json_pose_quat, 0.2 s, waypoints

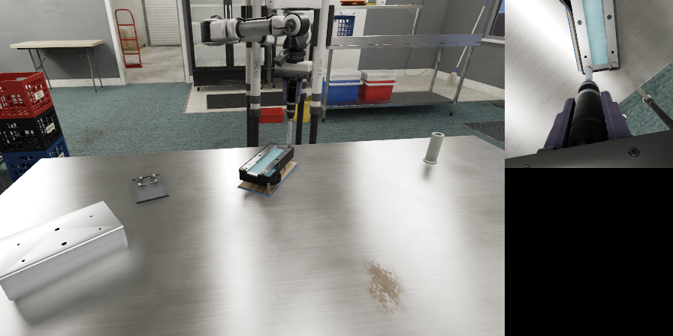R 617 -98 244, 0 -1 -100, -52 -86 0, 31. Base. Camera 1597 -342 520, -88 10 -47, 12 99 -1
{"arm": {"position": [0.617, -0.098, 0.244], "rotation": [0.003, 0.963, -0.269, 0.002], "gripper": 0.031}, "base": [0.000, 0.000, 0.000]}

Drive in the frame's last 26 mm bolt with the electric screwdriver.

{"arm": {"position": [0.617, -0.097, 0.239], "rotation": [0.002, 0.963, -0.269, 0.004], "gripper": 0.000}}
